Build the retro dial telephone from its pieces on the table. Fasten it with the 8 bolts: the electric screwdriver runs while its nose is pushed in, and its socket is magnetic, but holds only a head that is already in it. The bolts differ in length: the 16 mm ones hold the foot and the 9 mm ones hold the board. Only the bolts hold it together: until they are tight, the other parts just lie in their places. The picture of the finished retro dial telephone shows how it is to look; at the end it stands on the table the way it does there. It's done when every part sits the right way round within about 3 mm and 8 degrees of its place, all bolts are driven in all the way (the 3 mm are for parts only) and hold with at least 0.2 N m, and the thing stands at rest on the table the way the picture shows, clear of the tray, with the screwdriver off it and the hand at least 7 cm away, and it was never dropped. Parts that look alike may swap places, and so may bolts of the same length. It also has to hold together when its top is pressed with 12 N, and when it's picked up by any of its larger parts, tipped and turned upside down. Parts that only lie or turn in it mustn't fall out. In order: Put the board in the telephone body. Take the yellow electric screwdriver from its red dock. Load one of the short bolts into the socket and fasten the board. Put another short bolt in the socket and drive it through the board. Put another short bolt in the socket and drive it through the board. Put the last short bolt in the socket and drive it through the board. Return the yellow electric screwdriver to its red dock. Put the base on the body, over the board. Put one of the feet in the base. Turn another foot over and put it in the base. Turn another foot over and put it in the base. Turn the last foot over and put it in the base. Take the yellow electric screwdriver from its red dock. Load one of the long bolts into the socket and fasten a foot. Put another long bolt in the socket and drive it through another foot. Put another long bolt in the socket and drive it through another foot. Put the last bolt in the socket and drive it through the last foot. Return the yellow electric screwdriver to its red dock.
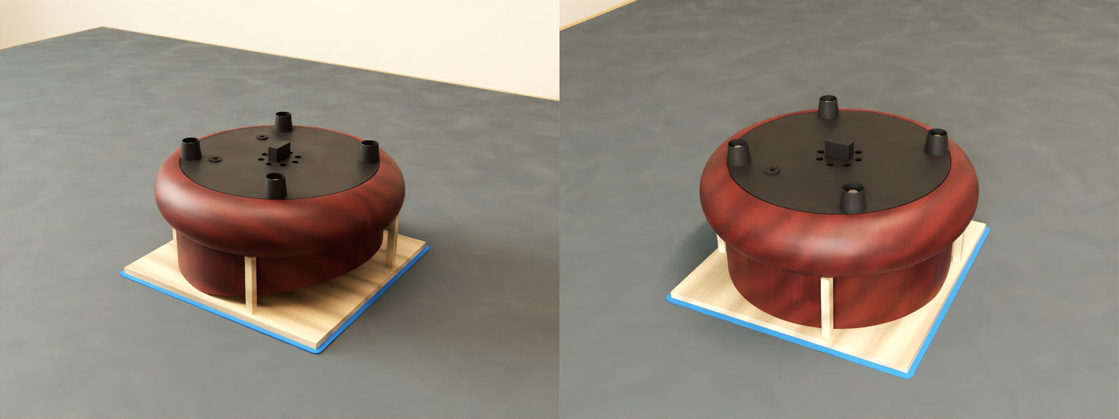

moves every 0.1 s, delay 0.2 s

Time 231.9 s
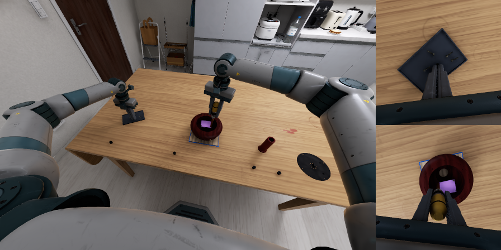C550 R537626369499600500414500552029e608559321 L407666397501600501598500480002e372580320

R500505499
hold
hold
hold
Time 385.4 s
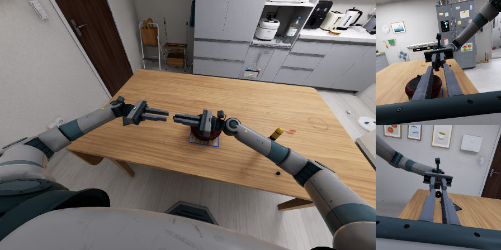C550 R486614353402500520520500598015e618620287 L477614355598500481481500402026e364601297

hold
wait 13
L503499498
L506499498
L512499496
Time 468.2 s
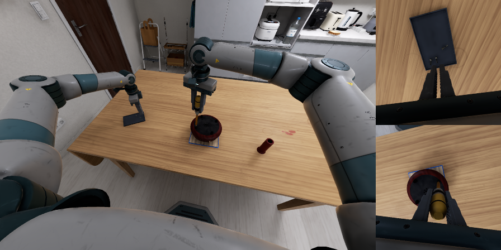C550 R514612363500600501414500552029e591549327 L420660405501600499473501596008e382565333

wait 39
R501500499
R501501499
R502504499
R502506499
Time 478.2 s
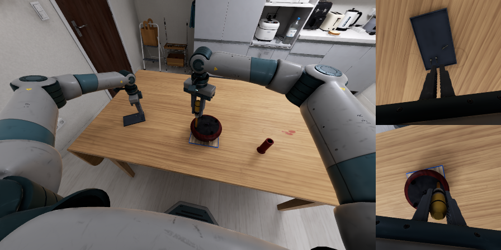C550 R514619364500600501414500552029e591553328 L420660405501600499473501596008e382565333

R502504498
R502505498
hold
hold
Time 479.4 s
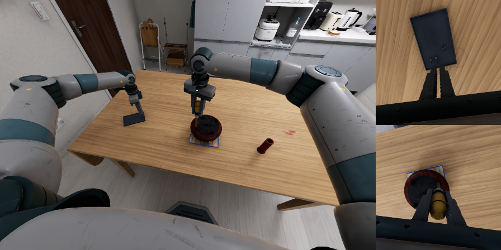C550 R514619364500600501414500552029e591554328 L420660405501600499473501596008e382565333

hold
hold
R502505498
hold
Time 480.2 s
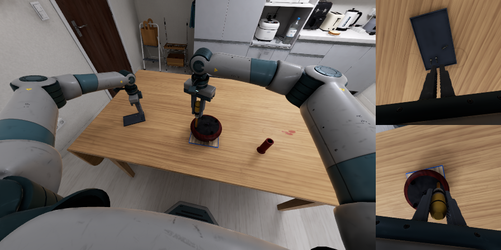C550 R514619364500600501414500552029e591554328 L420660405501600499473501596008e382565333

hold
hold
R502505498
hold
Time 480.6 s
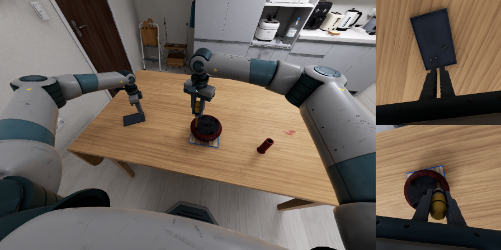C550 R514620364500600501414500552029e591554328 L420660405501600499473501596008e382565333

hold
R501505499
hold
R501505499
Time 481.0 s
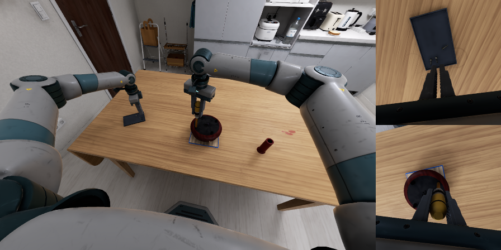C550 R514620364500600501414500552029e591554328 L420660405501600499473501596008e382565333

hold
hold
hold
R502505498
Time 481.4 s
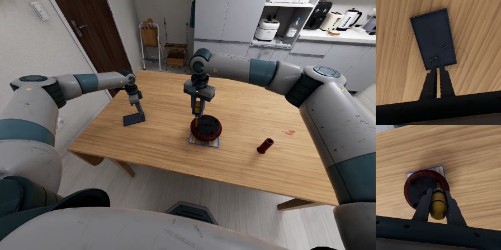C550 R514620364500600501414500552029e591554328 L420660405501600499473501596008e382565333

hold
hold
R502505499
hold
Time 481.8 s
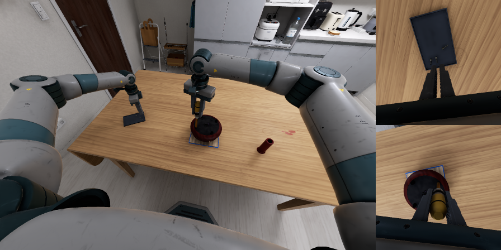C550 R514620364500600501414500551029e591554328 L420660405501600499473501596008e382565333

hold
hold
hold
hold
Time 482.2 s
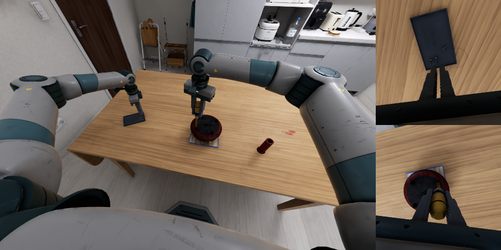C550 R514620364500600501414500552029e591554328 L420660405501600499473501596008e382565333

hold
hold
Re499509500
hold
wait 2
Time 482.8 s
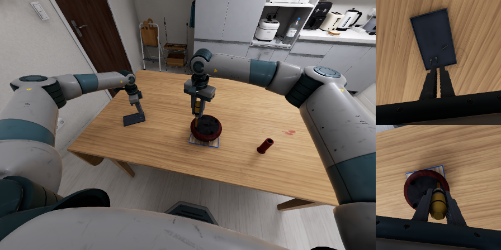C550 R514620364500600501414500552029e591555328 L420660405501600499473501596008e382565333

hold
hold
hold
hold
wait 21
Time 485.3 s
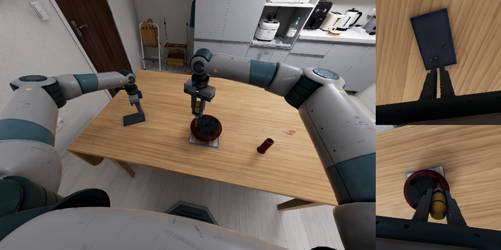C550 R514620364500600501414500552029e591555328 L420660405501600499473501596008e382565333

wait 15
R501505499
hold
hold
hold
hold
hold
hold
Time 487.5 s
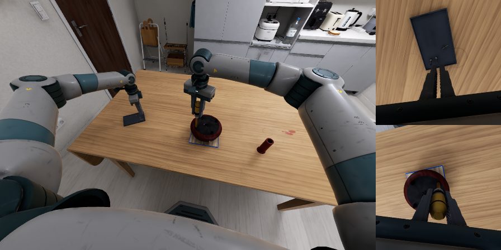C550 R514620364500600501414500552029e591555328 L420660405501600500473501596008e382565333

hold
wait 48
R502504498 L501499499501500499500
R502502498 L501499499502500495500
R502498499 L501498498503499490503
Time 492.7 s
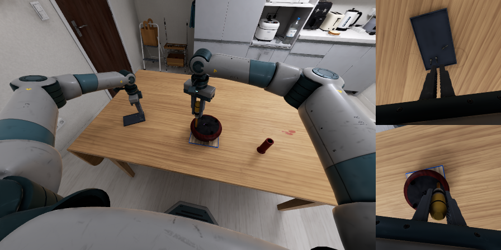C550 R514620364500600501414500552029e591555328 L420660405501600500473501596008e382565333

R501492499 L501498497505499482503
R500486498 L502496497507499475497
R498479496 L501495497509499471500
R492468493 L501493498509498471500
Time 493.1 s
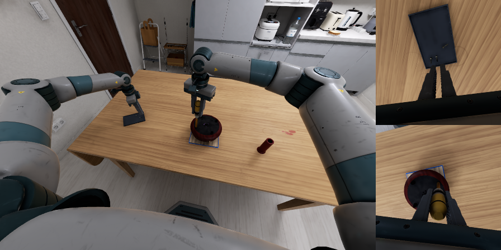C550 R514619364500600500414500552029e591554327 L420660404516599504472501596006e375566327

R483462486 L500493498508498476500
R473460481 L500494499506499483500
R465460477
R460460474
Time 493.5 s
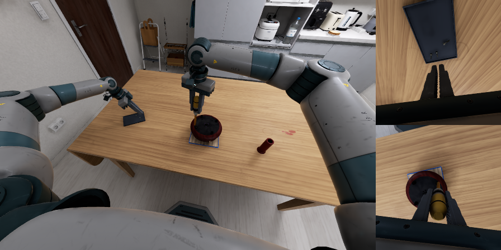C550 R510608361500600501415500552029e588548328 L420659404542590513471500596006e367570318

R459461473
R462465474
R469472478
R478480484
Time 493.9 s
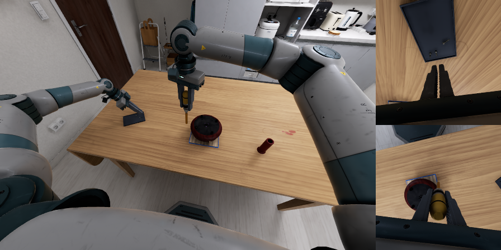C550 R497597353501600501415500552029e578540329 L420658404545588514471500596006e366571317

R489488491 L501499499
hold
hold
hold
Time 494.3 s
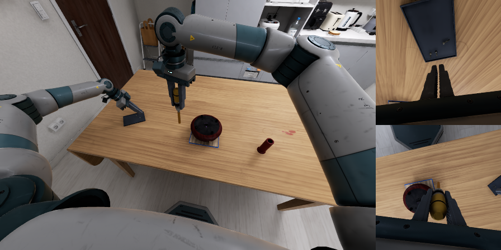C550 R491592349501600501414500552029e573537330 L420658404545588514471500596006e366571317

hold
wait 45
L501500499
L501504499
L501509499
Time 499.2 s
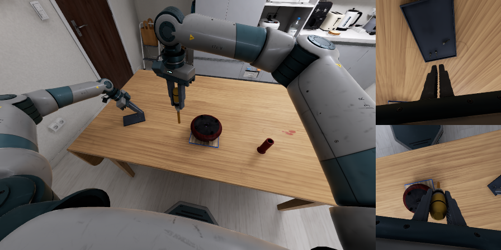C550 R491592349500600501414500552029e573537330 L420659404545588514471500596006e366571317

L501517499
L501521499
L501521499
L501518498
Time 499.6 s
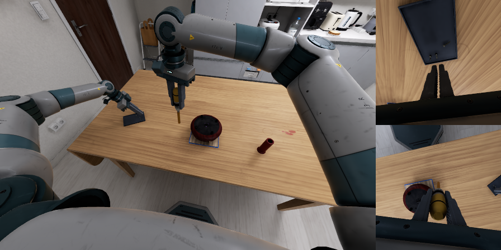C550 R491592349500600501414500552029e573537330 L420663404545588514471500596006e367573317

L501511498500499500500
L501506498
hold
L500500498500500500500
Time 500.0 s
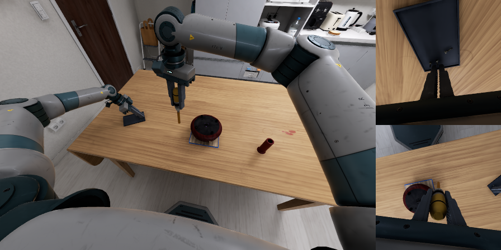C550 R491592349500600501414500552029e573537330 L420668404545588514470500595006e369576318

L500499499
L500498499500500500494
L501498499
hold
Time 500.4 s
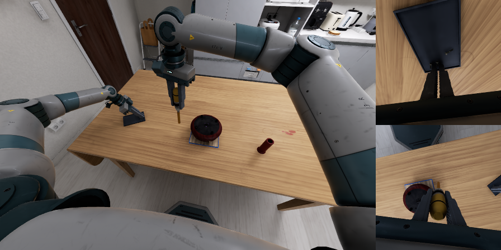C550 R491592349500600501414500552029e573537330 L420669404545588514470500595002e369576318

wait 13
L500495499
L500493500
L498492502
L497494502
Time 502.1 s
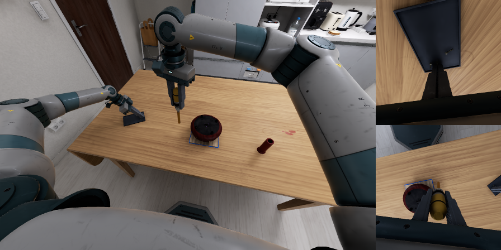C550 R491592349500600501414500552029e573537330 L420668404545588514470500595002e369576318

L497499502
L498503501
L499504500
L500503499
